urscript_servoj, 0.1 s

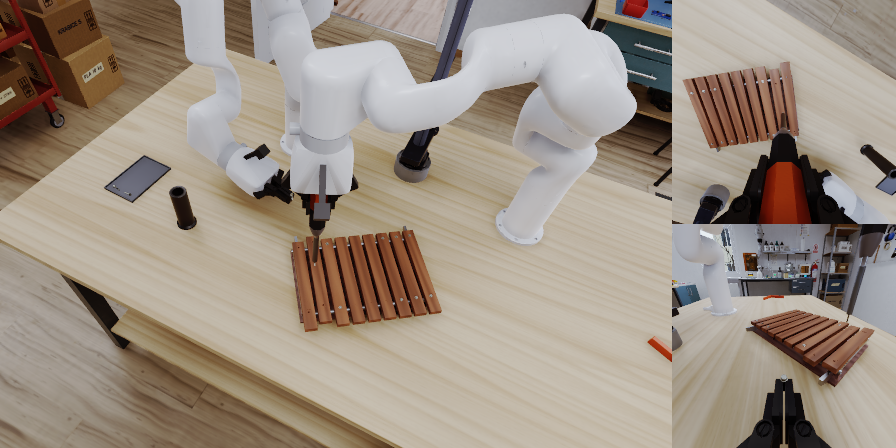R joints -57 18 26 155 60 74 -168, 321 -241 79, 10 97 -22, 99 -10 -1, 2. L joints 18 25 35 77 -13 82 -101, 478 -76 298, -1 -2 -100, 45 -89 1, 30. Camera 958 134 887, -59 -21 -78, -42 90 8
servoj([-0.9947, 0.3221, 0.4460, 2.7072, 1.0461, 1.2967, -2.9403]) # right
rq_move(250) # right
servoj([0.3140, 0.4326, 0.6049, 1.3485, -0.2199, 1.4266, -1.7711]) # left
rq_move(168) # left

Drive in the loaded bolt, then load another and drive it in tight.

rq_move(255) # right
servoj([0.2594, 0.4624, 0.5770, 1.3175, -0.2248, 1.4266, -1.8402]) # left
rq_move(255) # left
